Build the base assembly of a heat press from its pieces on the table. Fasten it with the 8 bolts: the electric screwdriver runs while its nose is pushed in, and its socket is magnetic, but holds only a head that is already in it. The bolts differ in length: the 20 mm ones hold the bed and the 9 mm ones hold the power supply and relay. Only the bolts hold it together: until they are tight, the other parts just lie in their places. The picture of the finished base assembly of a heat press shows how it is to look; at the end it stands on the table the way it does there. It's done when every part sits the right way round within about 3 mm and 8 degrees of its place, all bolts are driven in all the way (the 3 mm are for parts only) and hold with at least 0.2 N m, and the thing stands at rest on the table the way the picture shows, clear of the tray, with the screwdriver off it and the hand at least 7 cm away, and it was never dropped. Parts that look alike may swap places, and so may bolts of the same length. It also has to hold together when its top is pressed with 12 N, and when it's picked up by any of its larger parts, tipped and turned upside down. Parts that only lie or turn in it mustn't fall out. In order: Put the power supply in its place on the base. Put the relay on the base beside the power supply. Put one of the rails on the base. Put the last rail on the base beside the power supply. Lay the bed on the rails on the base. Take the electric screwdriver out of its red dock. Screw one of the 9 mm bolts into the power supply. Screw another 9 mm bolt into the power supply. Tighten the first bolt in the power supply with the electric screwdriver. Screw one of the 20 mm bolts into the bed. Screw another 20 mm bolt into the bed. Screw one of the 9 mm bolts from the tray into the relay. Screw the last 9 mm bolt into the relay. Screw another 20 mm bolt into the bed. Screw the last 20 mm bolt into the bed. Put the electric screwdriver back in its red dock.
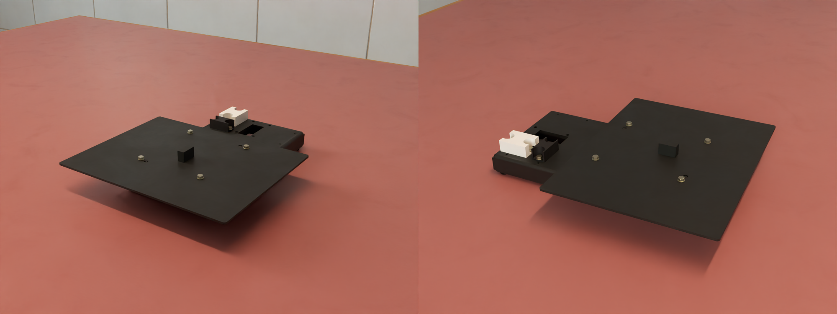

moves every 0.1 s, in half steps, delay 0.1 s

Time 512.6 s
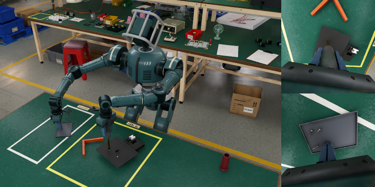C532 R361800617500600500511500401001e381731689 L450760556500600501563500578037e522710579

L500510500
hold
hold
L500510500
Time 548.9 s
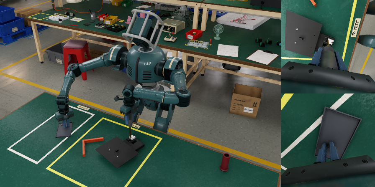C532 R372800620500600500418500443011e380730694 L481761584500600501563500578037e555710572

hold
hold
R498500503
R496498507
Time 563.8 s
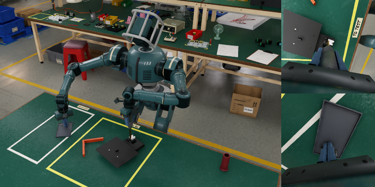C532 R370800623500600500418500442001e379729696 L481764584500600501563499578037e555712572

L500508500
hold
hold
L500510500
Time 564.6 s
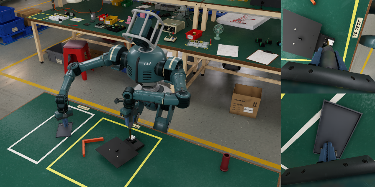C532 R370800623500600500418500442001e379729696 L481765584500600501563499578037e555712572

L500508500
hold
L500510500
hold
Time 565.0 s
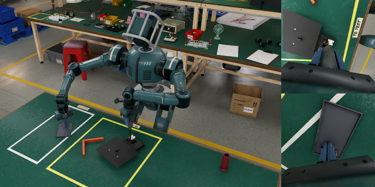C532 R370800623500600500418500442001e379729696 L481765584500600501563499578037e555712572

hold
hold
hold
hold
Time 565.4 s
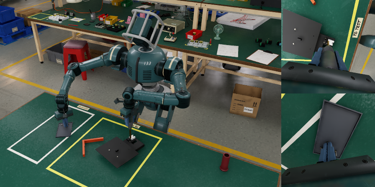C532 R370800623500600500418500442001e379729696 L481765584500600501563499578037e555712572

hold
hold
L500510500
hold
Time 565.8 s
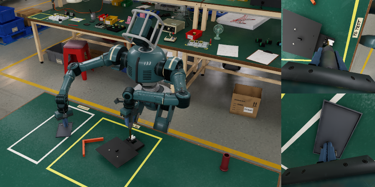C532 R370800623500600500418500442001e379729696 L481765584500600501563499578037e555712572

hold
hold
hold
hold
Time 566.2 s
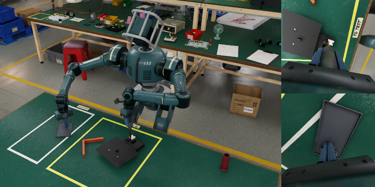C532 R370800623500600500418500442001e379729696 L481765584500600501563499578037e555713572

hold
L500510500
hold
hold
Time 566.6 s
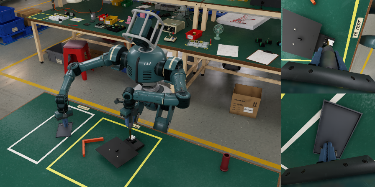C532 R370800623500600500418500442001e379729696 L481766584500600501562499578037e555713572

hold
hold
hold
hold
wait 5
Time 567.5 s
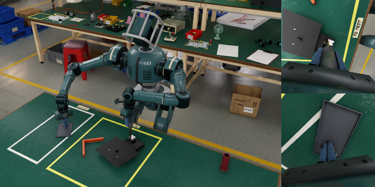C532 R370800623500600500418500442001e379729696 L481766584500600501563499578037e555713572

hold
hold
hold
hold
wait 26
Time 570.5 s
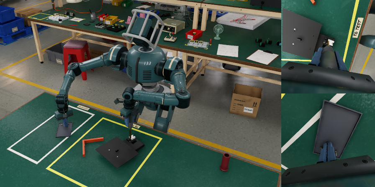C532 R370800623500600500418500442001e379729696 L481766584500600501563499578037e555713572

hold
hold
hold
hold
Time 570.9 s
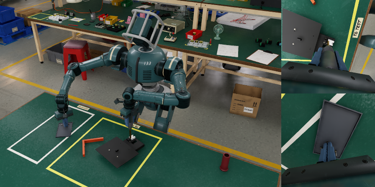C532 R370800623500600500418500442001e379729696 L481766584500600501563499578037e555713572

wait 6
R500500500 L500508500
R501492498 L500502500
R504482498498500499500 L499492502
R517470492494498491500 L493478503
R536462485489496483500 L484464506
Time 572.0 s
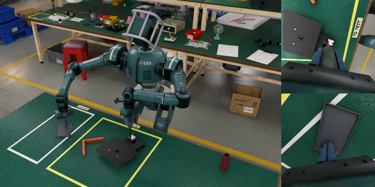C532 R372797622502600498419501442001e379728697 L481764584501600501563499578037e554712572

R561458476481492474500 L470442509
R583460468474490466500 L459438511
R599464462467488459500 L453438510
R607466458463488454500 L448442514
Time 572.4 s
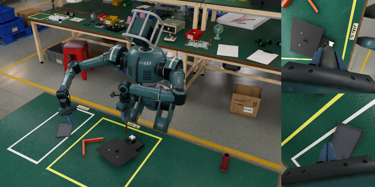C532 R388788616525595482424508436001e379728701 L473752586500600501563499578037e546706572

R611470455461488453500 L442444515
R612472454460488455500 L442450515
R611476455457488455500 L445458514
R608476456457490455500 L448464514
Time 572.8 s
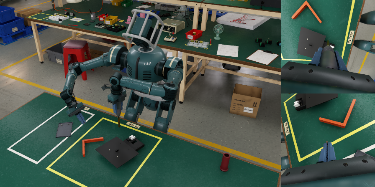C532 R411782607556573461434512426001e380734703 L461742589500600501563499578037e534700575

R608478456457492455500 L456478512
R608480456455492456500 L467490507
R607484458455494456500 L482500502
R603486460455496459500 L492504502
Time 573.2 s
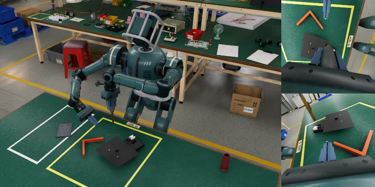C532 R434778598577537448442508419001e387748701 L454739590500600501563499577037e526698578

R591490467459498464500
R578492472466500468500e558572481 L500502500
R555496481477500477500
R535498487485500486500
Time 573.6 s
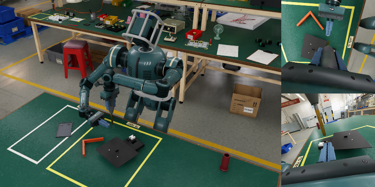C532 R450776592582505443443501418001e398764698 L453740590500600501563500578037e526699578

R516500494492500495500
R506500499497500498500
hold
hold
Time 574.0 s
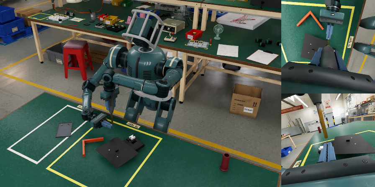C532 R452776592582500443443500418001e401766697 L453740590500600501563500578037e526699578

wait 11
R500500500500500500509
hold
R500500500500500500509
R500500500500500500509
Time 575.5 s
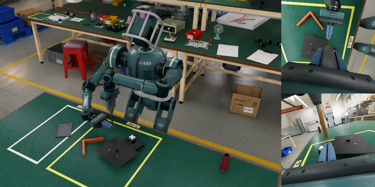C532 R452776592582500443443500418002e401766697 L453740590500600501563500578037e526699578

R500500500500500500509
hold
R502500501500500500509
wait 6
L494502501
L488508504
L488512504
L492510502
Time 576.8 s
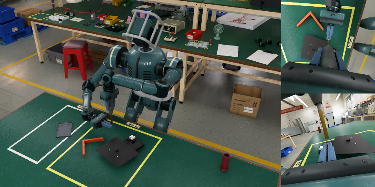C532 R452776592582500443443500418002e401766697 L452741591500600501563499577037e525700578

L498506499
R500498500500500500509 L500506500
R500498500498500499509 L500510500
L500512500
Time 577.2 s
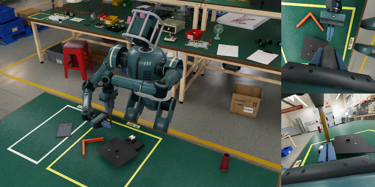C532 R452777592582501443443500418003e401766697 L451743591500600501563500578037e524701578

R501496498
L502506501
L502500501
L502492501
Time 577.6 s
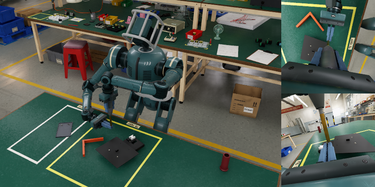C532 R452777592582501443443500418002e401766697 L451744591500600500563500578037e524701578

L501490503
L501492506
L501494506
R499500502 L502496504
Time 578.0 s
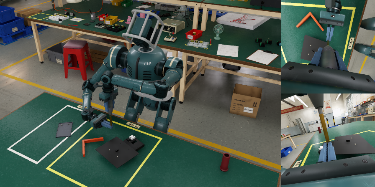C532 R452776591582500443443500418002e401766697 L452742591500600501563500578037e524700578

hold
hold
hold
hold
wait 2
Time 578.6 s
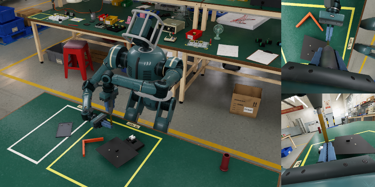C532 R452776592582500443443500418002e401766697 L452742592500600501563500578037e525700578

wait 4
R500500500500500500490
L499498502
L499500502
L499502502
L500506500
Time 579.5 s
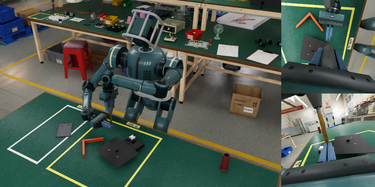C532 R452776592582500443443500418001e401766697 L452742592500600501563500578037e524700578

L502510501
L502512501
L500512500
L500512500
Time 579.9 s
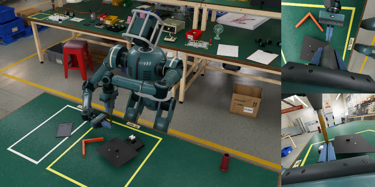C532 R452777592582500443443500418001e401766697 L452744592500600501563500578037e525701578

L500510500
hold
L502502501
L502498501
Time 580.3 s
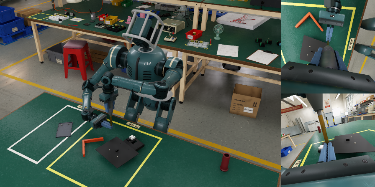C532 R452777592582501443443500418001e401766697 L451745592500600501563500578037e525701578

L502494501
L500496500
L500498500
hold
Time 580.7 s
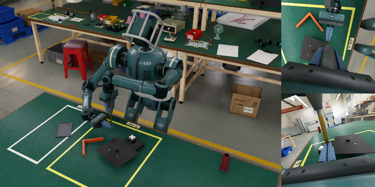C532 R452776592582500443443500418001e401766697 L451743592500600501563500578037e524701578

hold
hold
hold
hold
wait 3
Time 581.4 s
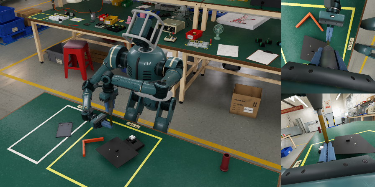C532 R452776592582500443443500418001e401766697 L452743592500600501563500578037e524701578

hold
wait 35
R502500501500500500514
R502500501500500500513
R500500500
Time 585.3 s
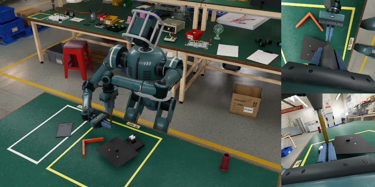C532 R452776592582500443443500418013e401766697 L452743592500600501563499578037e524701578

hold
hold
R499500502
R495500504 L503498499
R483500511502498504500 L510498499
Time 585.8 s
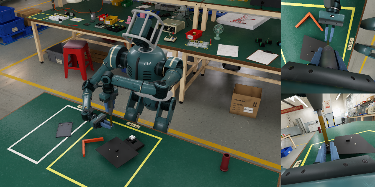C532 R452776592582500443443500418014e401766697 L452744592500600501563499578037e525701578

R469502518506498509496 L523498498
R452502526513500516500 L544498495
R436504532521502523500 L564504494
R421504537529502533500 L582512492
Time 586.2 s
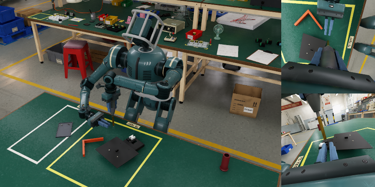C532 R444776596582511444444501417010e393758702 L458744591500600501563500578037e533702575

R412508540535500542500 L590518490
R406512541538502544500 L590526490
R405516543540502545500 L583532490
R404520545539502547500 L568540492
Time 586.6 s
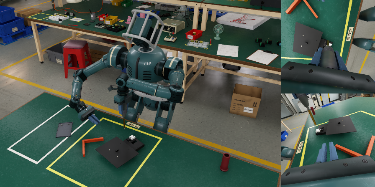C532 R425779604573547450441504419010e383741706 L477749589499600501563500578037e551706572

R401522545539504547500 L549540494
R402524544539506547500 L529536500
R404526545537504546500 L513528502
R404526545537504546500 L504520501
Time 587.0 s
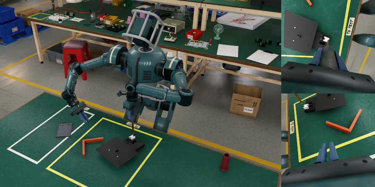C532 R405783613549580466437505422010e379731707 L486757589500600501563500578037e559710572

R404526545534504546500 L500514500
R408528542533506545500 L500508500e500498500
R413534541532506542500 L500506500
R428534534526504536500 L498502499
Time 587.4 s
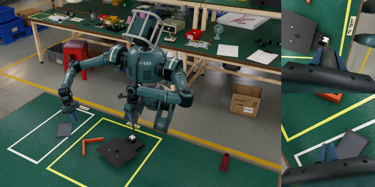C532 R385789622519597487433503426010e378728704 L486760589500600501563500578037e559711572

R443532525520502528500
R464528515512502518500 L499498502
R483522508508500510500
R496514502
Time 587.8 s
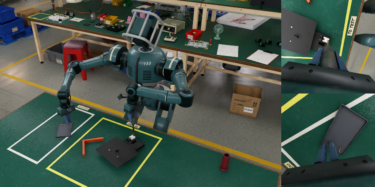C532 R374795627501600499431500428010e379729701 L486761589500600501563500578037e559711572

hold
R502502501 L500498500
hold
hold
